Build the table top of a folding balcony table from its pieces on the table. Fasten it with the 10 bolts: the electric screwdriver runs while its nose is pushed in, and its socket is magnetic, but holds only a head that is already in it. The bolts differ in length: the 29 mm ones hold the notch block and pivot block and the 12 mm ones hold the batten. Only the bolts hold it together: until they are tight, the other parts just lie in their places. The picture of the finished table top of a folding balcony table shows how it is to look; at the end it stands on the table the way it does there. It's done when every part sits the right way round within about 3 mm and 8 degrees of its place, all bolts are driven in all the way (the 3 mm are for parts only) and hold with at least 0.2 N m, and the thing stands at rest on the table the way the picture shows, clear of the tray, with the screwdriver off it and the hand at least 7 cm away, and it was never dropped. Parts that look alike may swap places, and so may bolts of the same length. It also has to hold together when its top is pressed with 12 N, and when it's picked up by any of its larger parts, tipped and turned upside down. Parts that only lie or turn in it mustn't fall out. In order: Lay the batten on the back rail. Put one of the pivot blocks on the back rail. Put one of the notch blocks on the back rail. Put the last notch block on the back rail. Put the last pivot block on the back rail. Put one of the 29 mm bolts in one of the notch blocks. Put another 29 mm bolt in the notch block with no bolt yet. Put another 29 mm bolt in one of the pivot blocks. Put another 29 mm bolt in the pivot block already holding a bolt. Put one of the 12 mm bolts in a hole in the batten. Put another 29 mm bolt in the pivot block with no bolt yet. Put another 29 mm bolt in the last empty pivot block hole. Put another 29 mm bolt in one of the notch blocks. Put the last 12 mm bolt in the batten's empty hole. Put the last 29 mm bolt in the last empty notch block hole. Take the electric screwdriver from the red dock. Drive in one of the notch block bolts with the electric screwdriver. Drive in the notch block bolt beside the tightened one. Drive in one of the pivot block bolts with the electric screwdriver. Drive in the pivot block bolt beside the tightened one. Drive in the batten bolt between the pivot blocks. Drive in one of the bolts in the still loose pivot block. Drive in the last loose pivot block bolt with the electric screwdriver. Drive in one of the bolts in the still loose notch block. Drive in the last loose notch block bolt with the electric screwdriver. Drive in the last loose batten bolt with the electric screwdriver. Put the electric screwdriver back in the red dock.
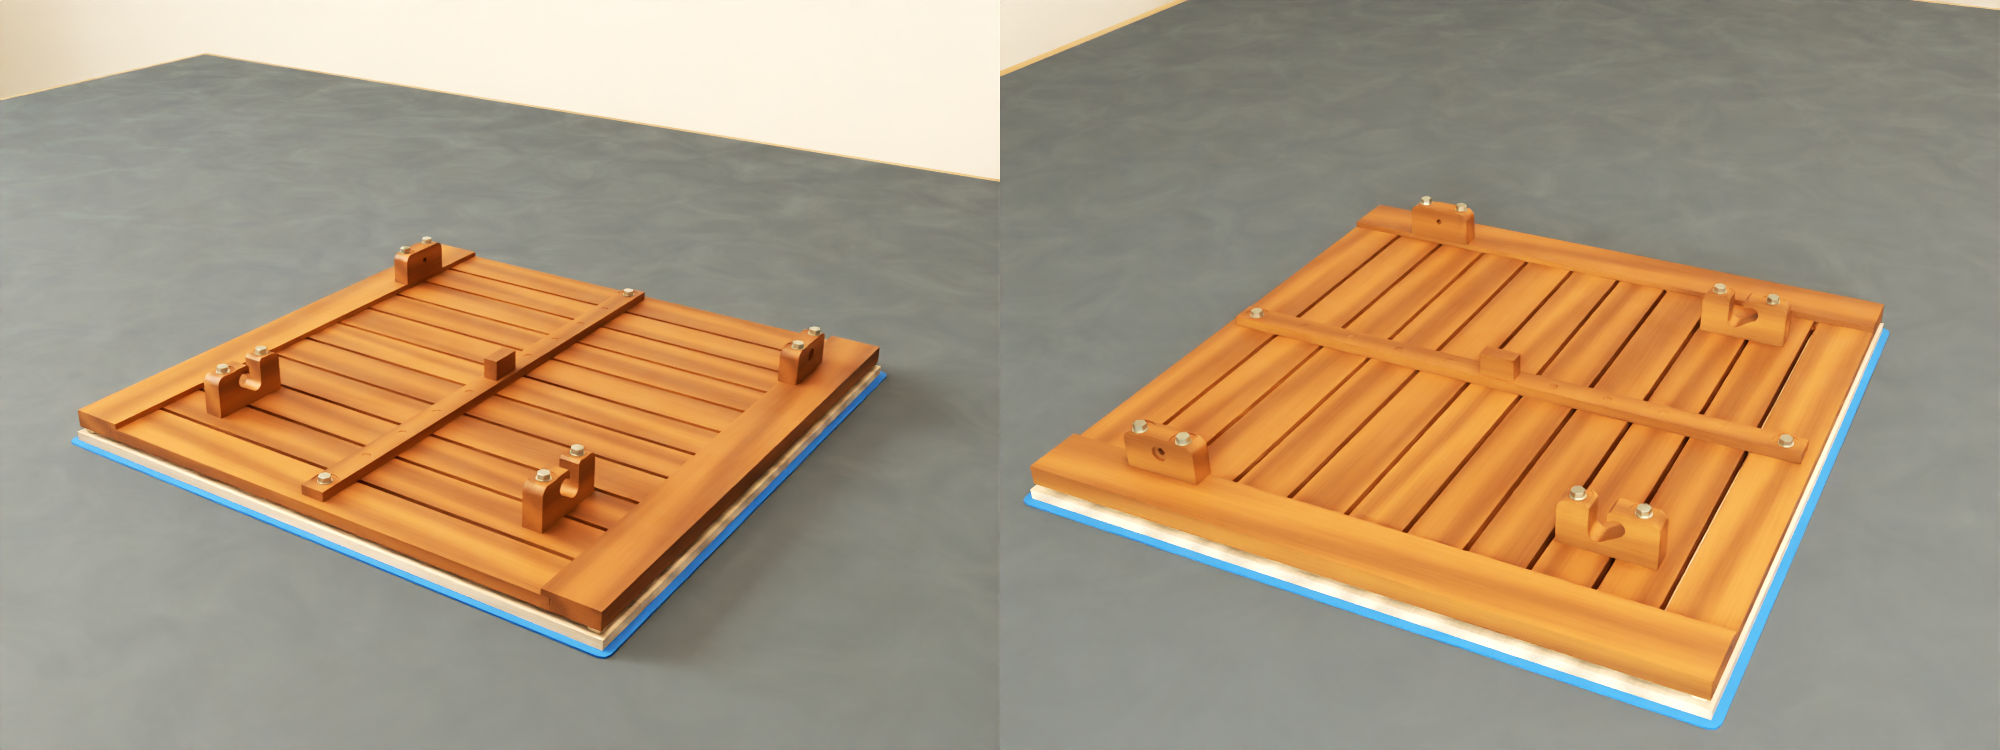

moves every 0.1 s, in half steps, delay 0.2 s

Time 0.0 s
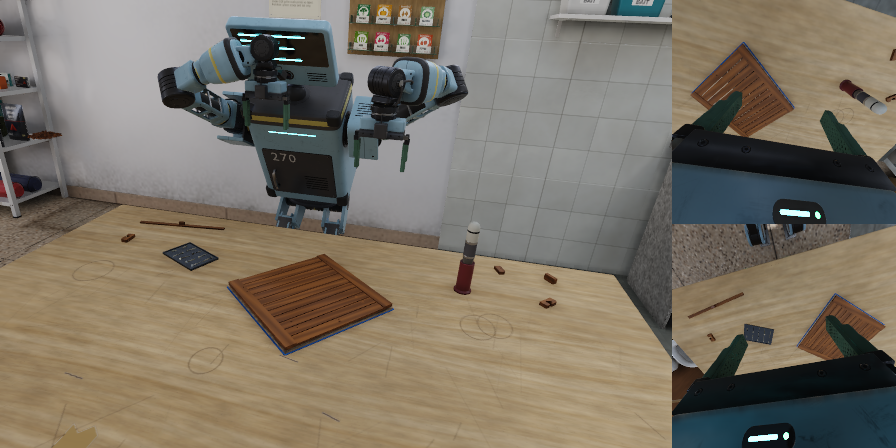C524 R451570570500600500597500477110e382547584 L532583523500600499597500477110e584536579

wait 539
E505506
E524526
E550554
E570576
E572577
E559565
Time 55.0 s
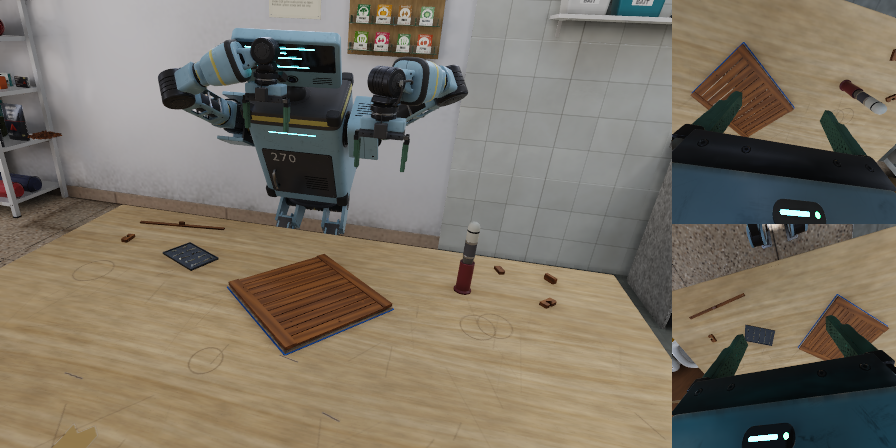C524 R451572570500600502597501476110e383548584 L532584523500600499597500477110e584536579

hold
hold
hold
hold
hold
hold
hold
hold
hold
hold
hold
hold
hold
hold
hold
hold
hold
hold
hold
hold
hold
hold
hold
hold
hold
hold
hold
hold
hold
hold
hold
hold
hold
hold
hold
hold
hold
hold
hold
hold
hold
hold
hold
hold
hold
hold
hold
hold
hold
hold
hold
hold
hold
hold
hold
hold
hold
hold
hold
hold
hold
hold
hold
hold
hold
hold
hold
hold
hold
hold
hold
hold
hold
hold
hold
hold
hold
hold
hold
hold
hold
hold
hold
hold
hold
hold
hold
hold
hold
hold
hold
hold
hold
hold
hold
hold
hold
hold
hold
hold
hold
hold
hold
hold
hold
hold
hold
hold
hold
hold
hold
hold
hold
hold
hold
hold
hold
hold
hold
hold
hold
hold
hold
hold
hold
hold
hold
hold
hold
hold
hold
hold
hold
hold
hold
hold
hold
hold
hold
hold
hold
hold
hold
hold
hold
hold
hold
hold
hold
hold
hold
hold
hold
hold
hold
hold
hold
hold
hold
hold
hold
hold
hold
hold
hold
hold
hold
hold
hold
hold
hold
hold
hold
hold
hold
hold
hold
hold
hold
hold
hold
hold
hold
hold
E554553
E554541
E554532
E554530
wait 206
E552531
E539520
E514500
E484478
E461463
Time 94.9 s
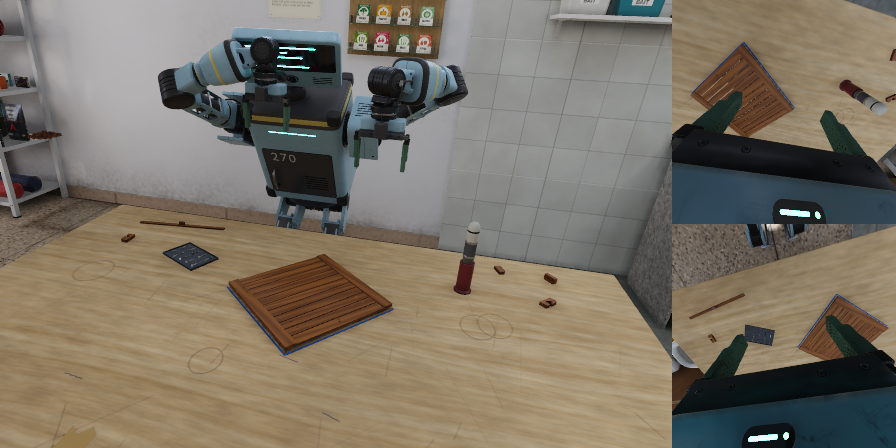C524 R451571570500600501597500476110e382547584 L532584523500600499597500477110e584536579

E453461
hold
hold
hold
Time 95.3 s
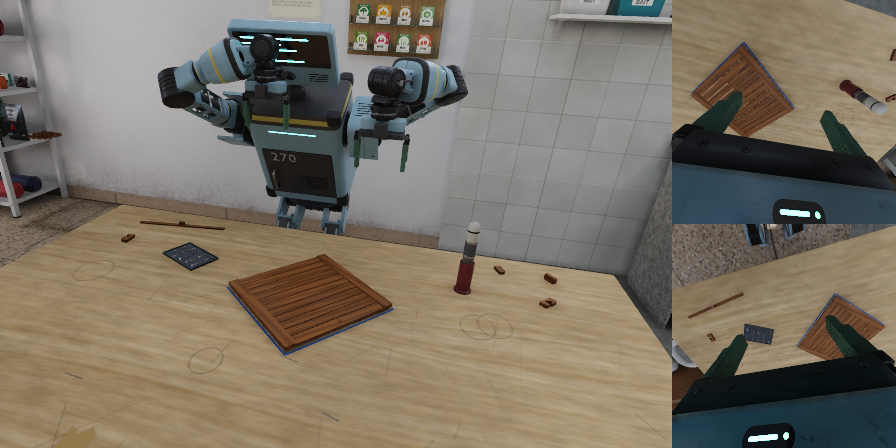C524 R451570570500600500597500477110e382547584 L532584523500600499597500477110e584536579

hold
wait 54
R496504501
R486512503e480494511
R473526506500498500500e459486526
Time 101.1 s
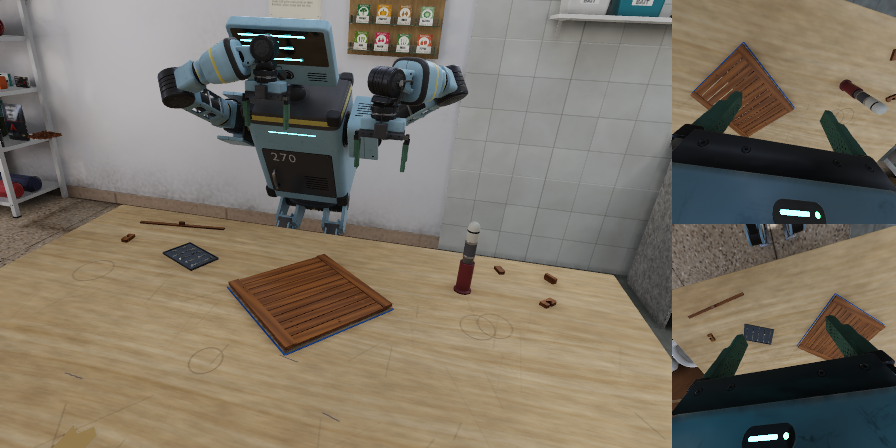C524 R451570570500600500597500477110e382547584 L532583523500600499597500477110e584536579

R454544513e438492535
R438558515500498500500e426510536
R428566515500496500500e421518541
R428572515
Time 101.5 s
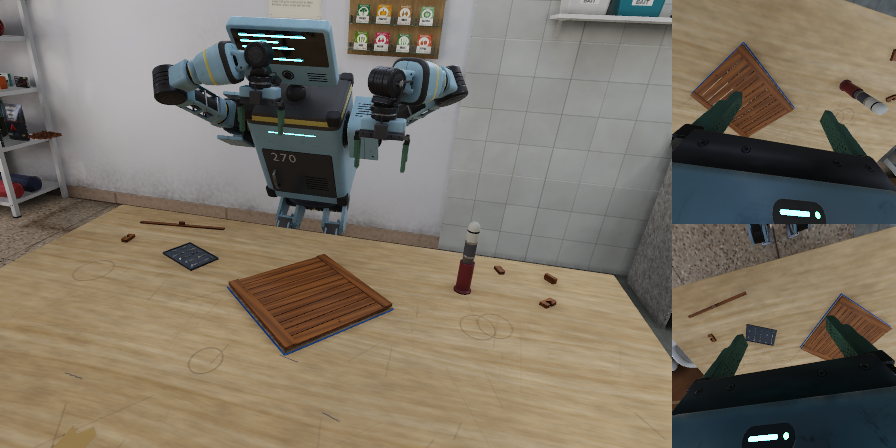C524 R445576572500600500597500478110e374545589 L532584523500600499597500477110e584536579

R428570519500496500500e426544536
R428568519502496500493
R430568516500496500500
R428572515500496502491
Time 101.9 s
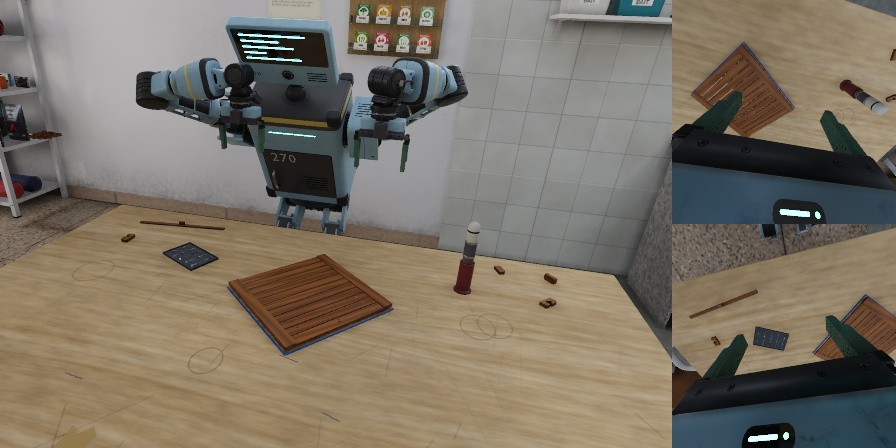C524 R428593576501600500598499481110e353555600 L532583523500600499597500477110e584535579

R426570515500496502500e440548559
R426570515500496500492
R426568517500496500500
R428568515500496500486
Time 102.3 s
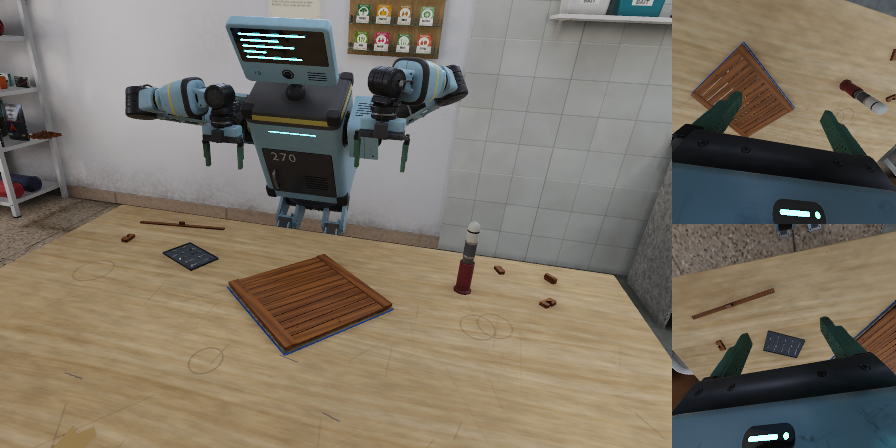C524 R414607579500600500599500483096e343564608 L532584523500600499597500477110e584536579

R425570513e459540578
R424570516500496502484 Le502492500
R425570520
R427570521500496500484
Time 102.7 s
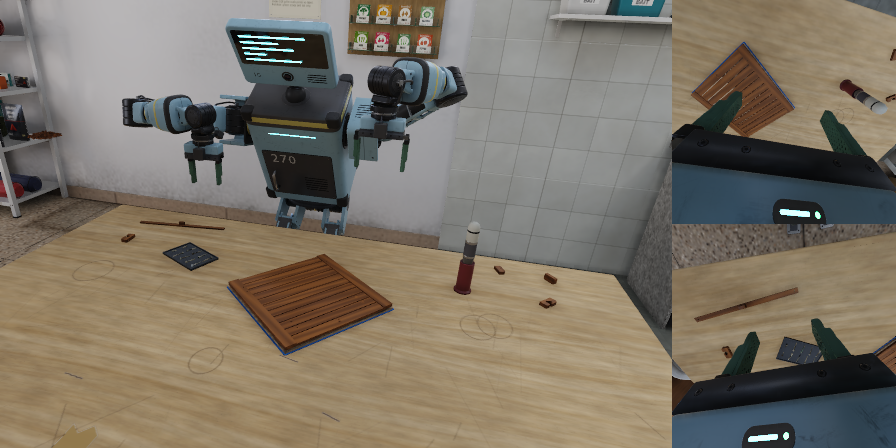C524 R395625583501600501599499486067e331576629 L532584523500600499597500477110e584536579

R428572519500496500500
R437566511500498500493
R450556508500498500500
R464544506
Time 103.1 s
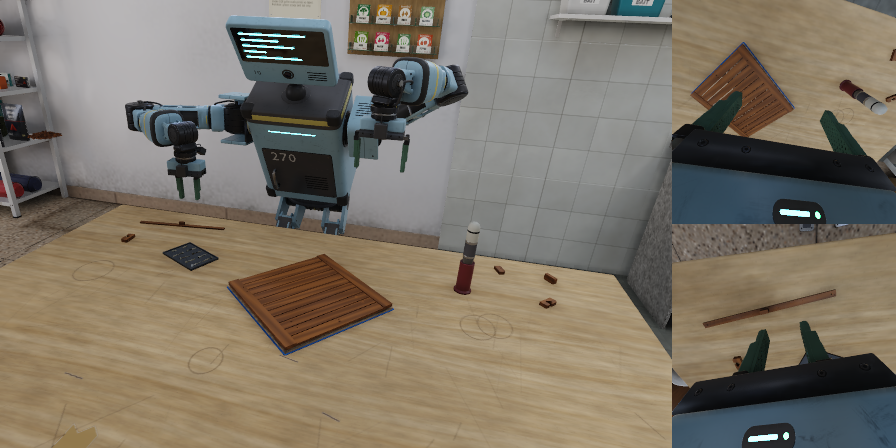C524 R379640587501600501599500490038e327582645 L532584523500600499597500477110e584536579

R482530504
R496518501
hold
R502502500500500500503
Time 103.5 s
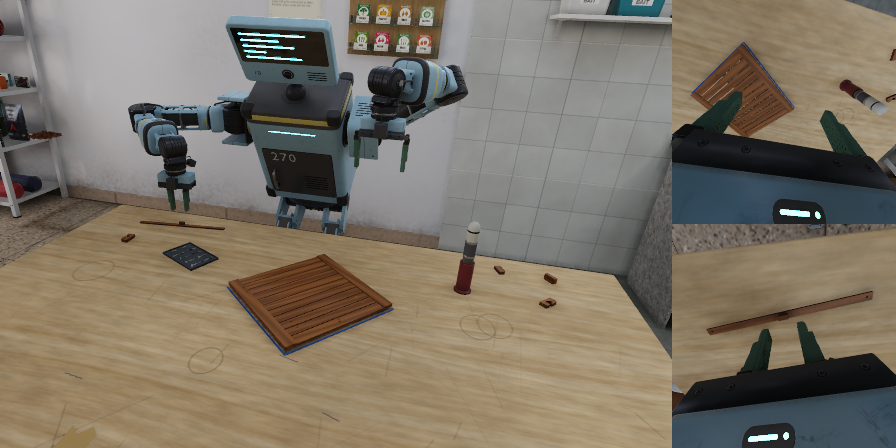C524 R373648588501600501600499490037e327584649 L532583523500600499597500477110e584536579

hold
R500500500500500500496
hold
hold
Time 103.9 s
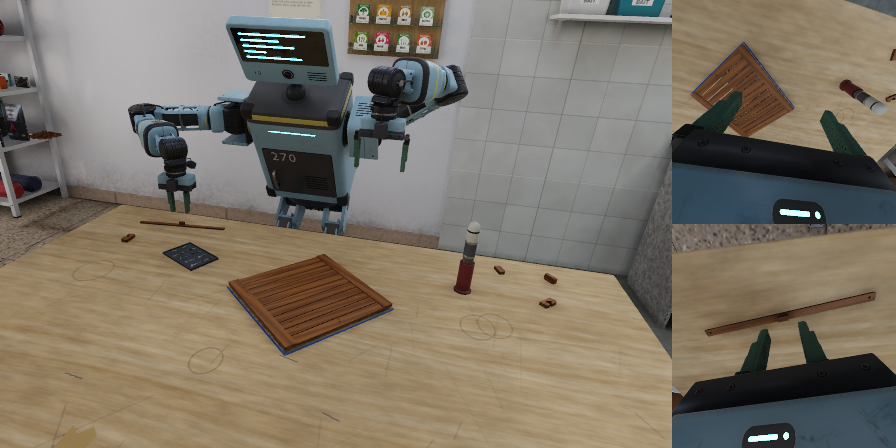C524 R373649588500600501600500490039e327584649 L532583523500600499597500477110e584536579

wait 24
R500504500
R500512502
R499522502500500500503
R499534504
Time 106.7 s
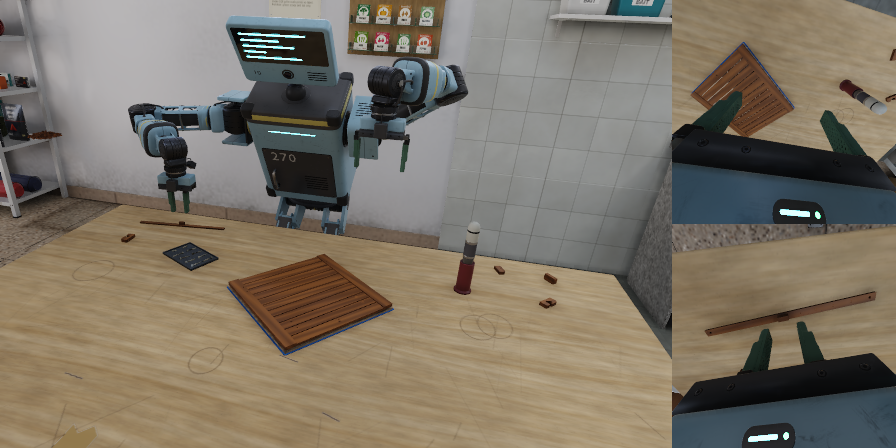C524 R373650588500600501600500490036e327584649 L532583523500600499597500477110e584536579

R500540502500500500493
R502536500
R500528498
R498520500
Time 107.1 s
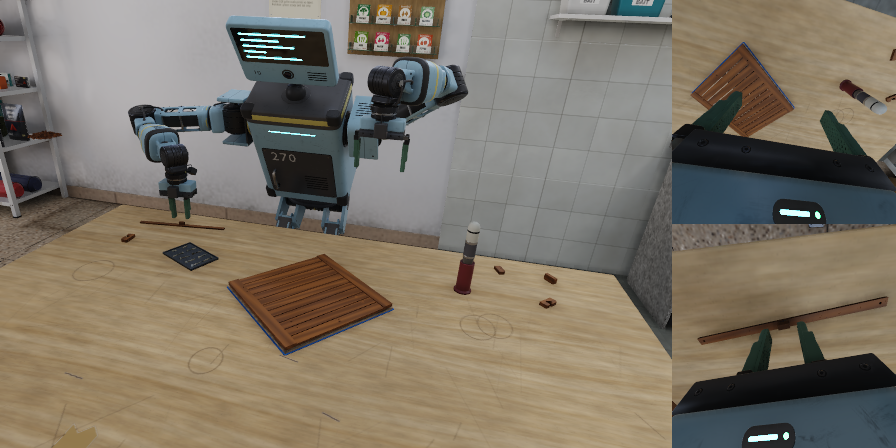C524 R373657589500600501600500490030e327587648 L532583523500600499597500477110e584536579

R498512500
R500506500
R500502500500500500503
hold
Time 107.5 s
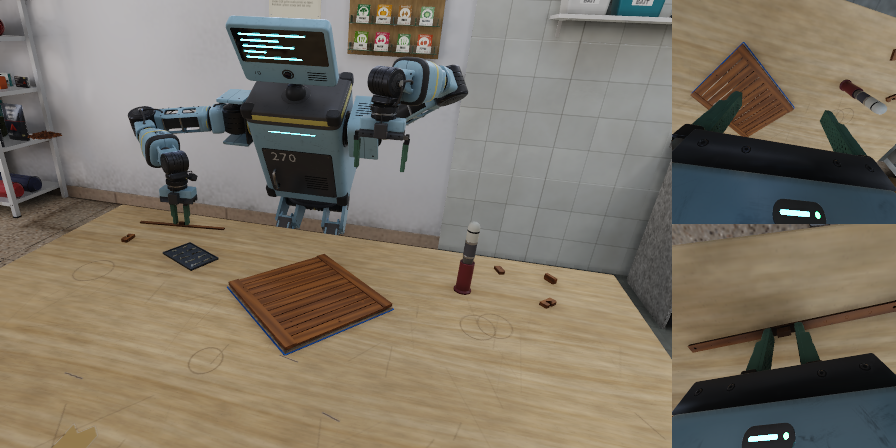C524 R373661589500600501600500490030e327587648 L532583523500600499597500477110e584536579

R500498500500500500478
hold
hold
hold
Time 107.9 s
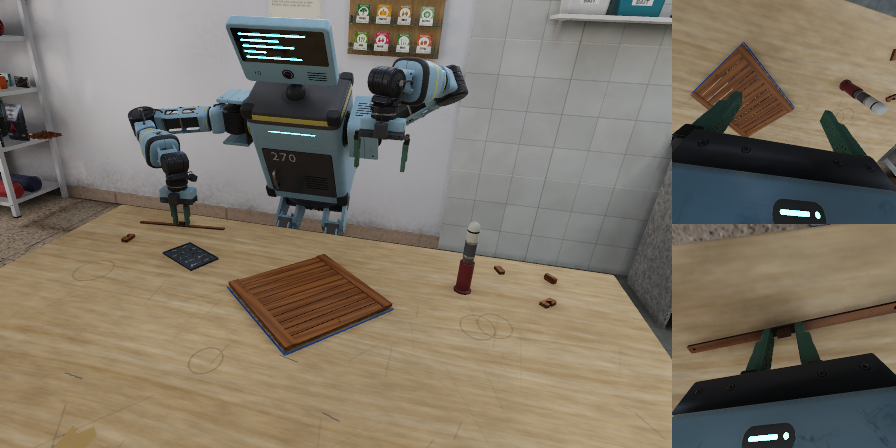C524 R373661589500600501600500490018e327587648 L532583523500600499597500477110e584536579

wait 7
R500496500
R502486501
R502470501
R500452500
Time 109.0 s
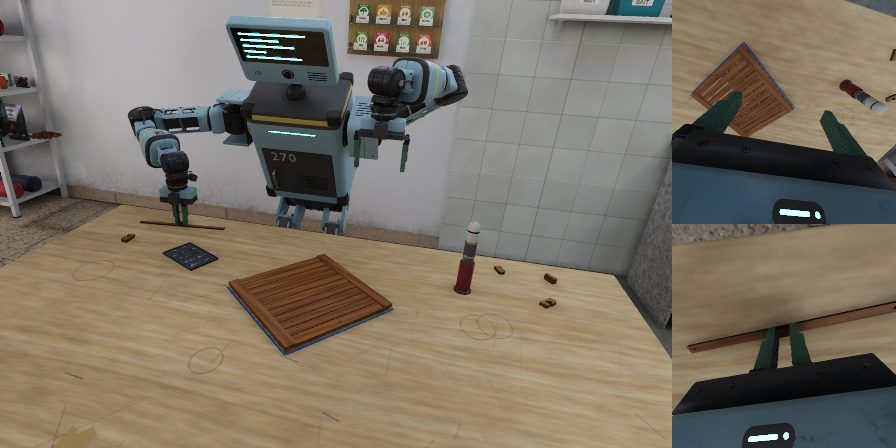C524 R373661589500600501600500490017e327587648 L532583523500600499597500477110e584536579

R498446500
R498454500
R500466500
R502476500
